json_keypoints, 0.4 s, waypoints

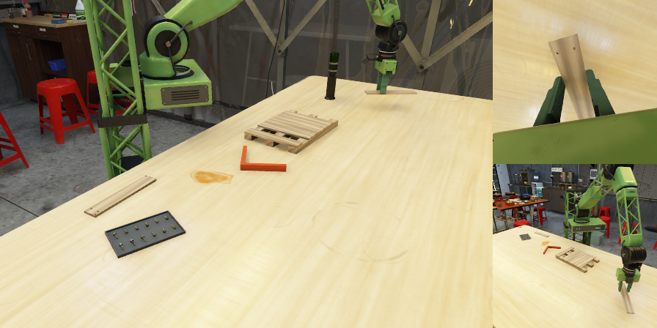R 922 15 68, 1 0 -100, 29 96 0, 37. Base. Camera -40 -1286 506, 25 85 -45, 96 -28 0
{"arm": {"points": [921.6, 15.3, 188.4, 914.1, -12.2, 68.3, 930.6, 42.8, 68.4]}, "base": [0.0, 0.0, 0.000]}

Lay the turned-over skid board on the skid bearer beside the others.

{"arm": {"points": [902.3, 3.0, 191.0, 904.6, -7.2, 71.0, 900.2, 12.7, 71.0]}, "base": [-0.1, -0.1, 0.000]}
